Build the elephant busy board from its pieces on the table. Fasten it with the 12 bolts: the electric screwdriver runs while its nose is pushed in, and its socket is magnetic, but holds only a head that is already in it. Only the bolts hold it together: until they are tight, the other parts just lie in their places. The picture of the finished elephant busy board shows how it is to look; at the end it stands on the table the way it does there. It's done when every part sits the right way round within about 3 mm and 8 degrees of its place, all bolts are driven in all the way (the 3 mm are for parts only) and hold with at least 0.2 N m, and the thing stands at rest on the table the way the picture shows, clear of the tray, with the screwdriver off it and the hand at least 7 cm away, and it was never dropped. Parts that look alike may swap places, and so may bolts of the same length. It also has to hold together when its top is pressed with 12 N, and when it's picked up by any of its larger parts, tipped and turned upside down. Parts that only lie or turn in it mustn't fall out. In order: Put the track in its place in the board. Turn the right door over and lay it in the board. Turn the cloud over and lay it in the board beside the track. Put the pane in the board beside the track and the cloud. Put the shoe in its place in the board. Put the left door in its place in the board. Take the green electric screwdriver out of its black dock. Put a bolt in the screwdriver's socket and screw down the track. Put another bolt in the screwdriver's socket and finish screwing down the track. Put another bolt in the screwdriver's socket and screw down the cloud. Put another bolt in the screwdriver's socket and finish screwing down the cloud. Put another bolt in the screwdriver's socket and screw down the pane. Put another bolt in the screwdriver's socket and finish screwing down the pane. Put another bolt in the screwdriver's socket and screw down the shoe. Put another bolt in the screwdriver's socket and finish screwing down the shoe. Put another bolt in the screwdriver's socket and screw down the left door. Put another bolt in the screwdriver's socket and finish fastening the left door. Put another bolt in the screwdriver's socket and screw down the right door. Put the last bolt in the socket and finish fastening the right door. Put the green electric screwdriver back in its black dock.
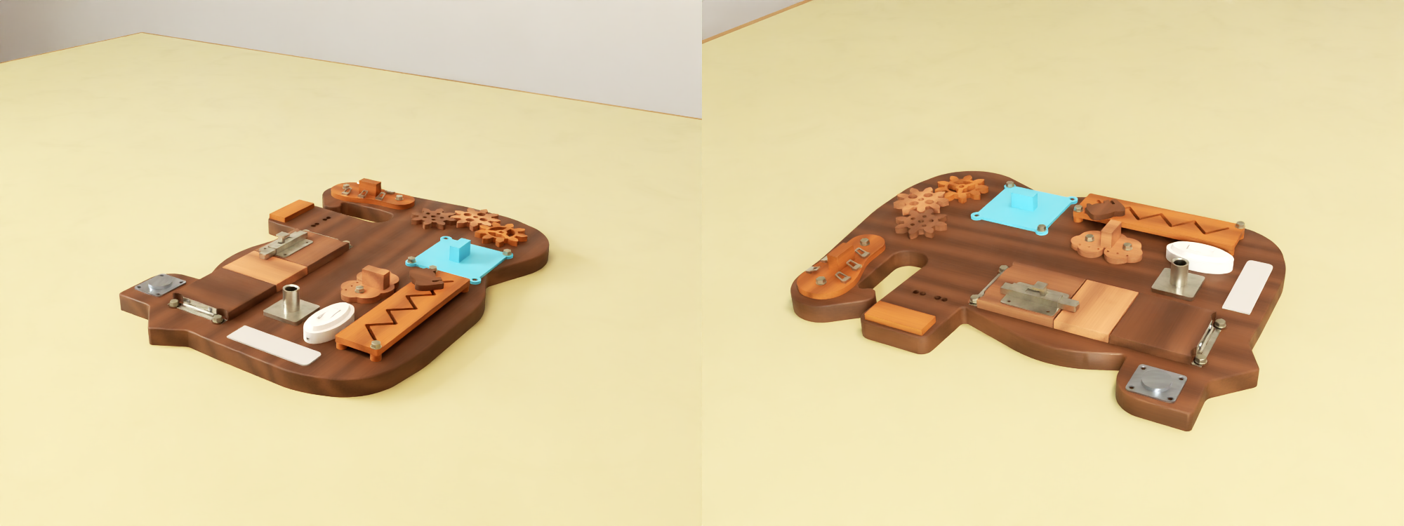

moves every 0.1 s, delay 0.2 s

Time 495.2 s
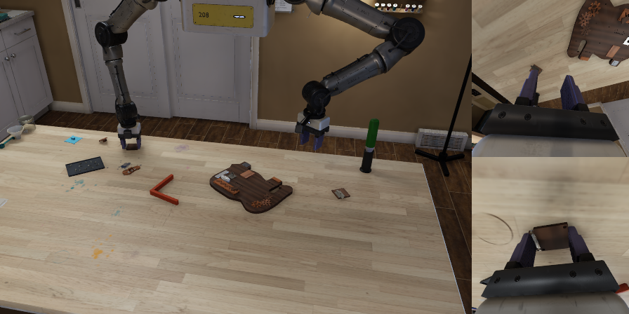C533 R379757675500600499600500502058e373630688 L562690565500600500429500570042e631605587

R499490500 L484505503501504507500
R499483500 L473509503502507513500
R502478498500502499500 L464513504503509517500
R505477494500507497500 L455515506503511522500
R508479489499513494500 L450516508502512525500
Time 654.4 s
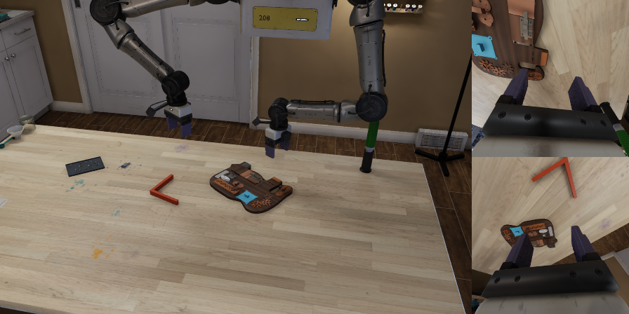C533 R449691592500600501431500572068e393593622 L543723611500600499572501569072e620662586

L542475501
L543476500
L545479502e542478495
L547481504
L548483504
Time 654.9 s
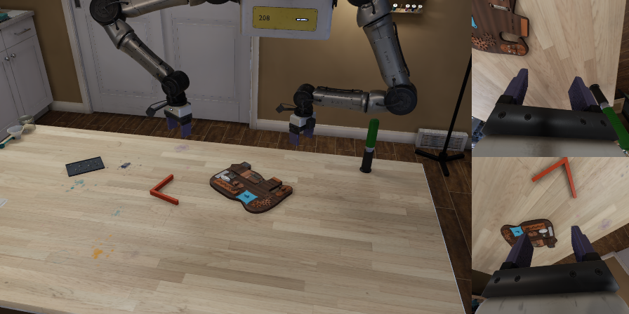C533 R448691592500600501431500572068e393593622 L566710612500600499572501569072e642653584

L549485504
L549486503
L549486503
L549485503
L549484503
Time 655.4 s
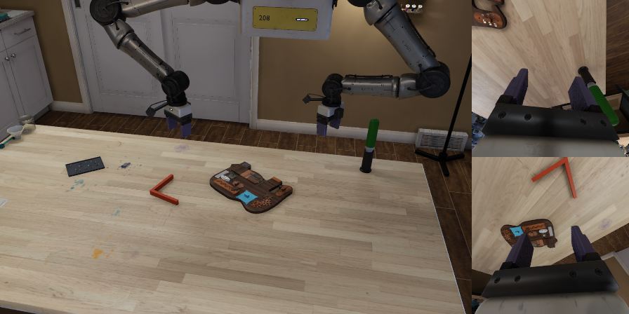C533 R449691592500600501431500572068e393593622 L591701614500600499572501569072e666635585

L549484503
L550485503
L552487504
L553489504
L553492503
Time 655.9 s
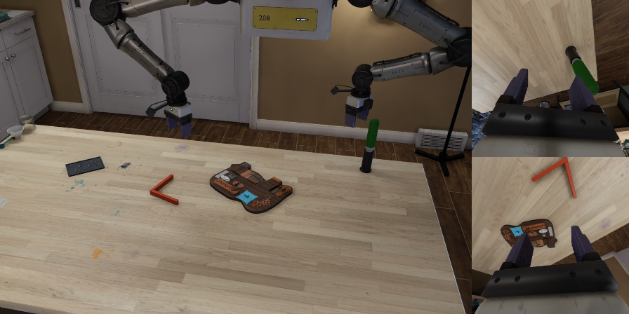C533 R449691592500600501431500572068e393593622 L618693616500600499572501569072e684607589

L553494503
L553496503501500500500
L552498504
L551498503
L551497504
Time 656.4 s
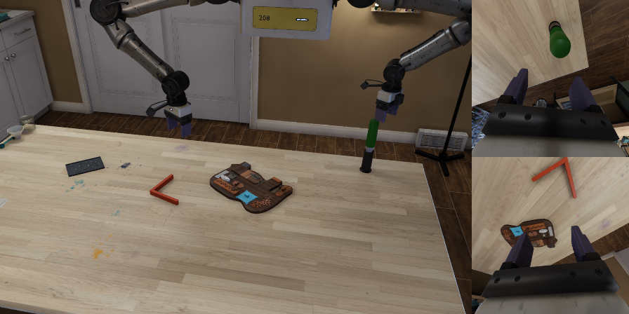C533 R449691592500600501431499572068e393593622 L646691618500600500572500569072e691581593

L546498503
L538500502
L528501501
L519500501
L510500501
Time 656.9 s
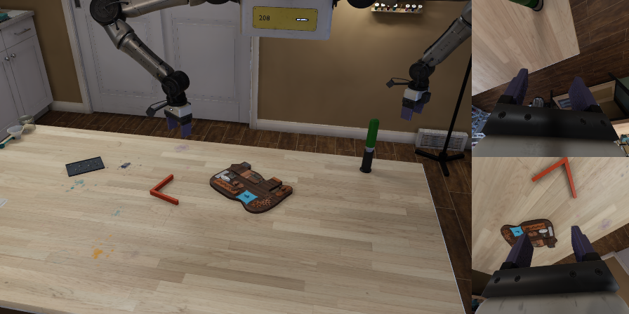C533 R449691592500600501431499572068e393593622 L668690620500600500572500569072e691570594

hold
hold
hold
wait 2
B500495500
B500483500
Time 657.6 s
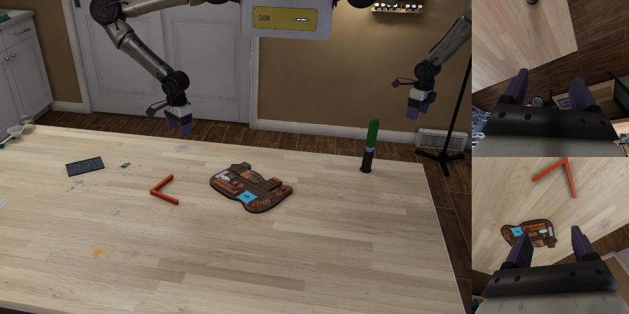C533 R449691592500600501431499572068e393593622 L670690620500600500572500569072e691569594

B500467500
B500453500
B500445500
B500443500
B500447499
